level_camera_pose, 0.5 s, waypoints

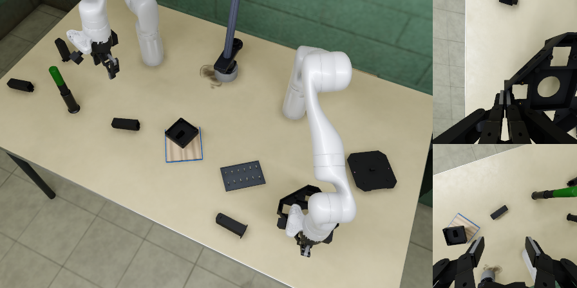R -350 885 823, -12 99 3, -71 -11 70, 69. L 270 1105 335, 2 100 6, 28 -6 96, 2. Camera 1987, 0 85 52, 100 -1 0
R413721456488599503429489570069 L567776334502600506528494596002

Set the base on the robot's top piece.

R391724465468594508480485597064 L546765350503600506537493593000
